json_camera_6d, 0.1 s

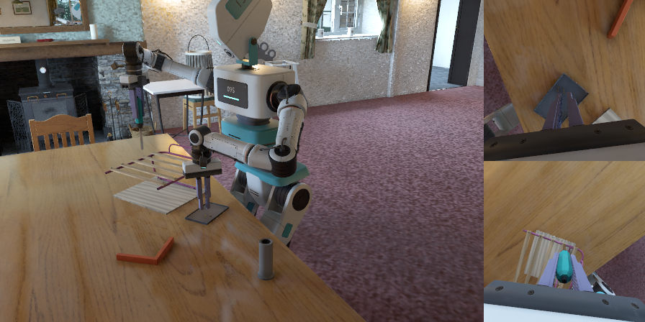R -423 -191 1734, 2 94 35, 40 -32 86, 28. L -133 157 1505, 2 94 34, -95 13 -28, 13. Base. Camera 1477, -2 -94 -35
{"right": {"position": [-0.423, -0.191, 1.734], "rotation": [-0.918, -0.121, 0.377, 0.396, -0.324, 0.859], "gripper": 0.028}, "left": {"position": [-0.133, 0.157, 1.505], "rotation": [0.305, 0.321, -0.897, -0.952, 0.126, -0.279], "gripper": 0.013}, "base": [0.000, 0.000, 0.000]}

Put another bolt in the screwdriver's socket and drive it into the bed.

{"right": {"position": [-0.422, -0.188, 1.734], "rotation": [-0.918, -0.122, 0.377, 0.396, -0.326, 0.859], "gripper": 0.000}, "left": {"position": [-0.132, 0.161, 1.507], "rotation": [0.306, 0.324, -0.895, -0.952, 0.125, -0.280], "gripper": 0.013}, "base": [0.000, 0.000, 0.000]}
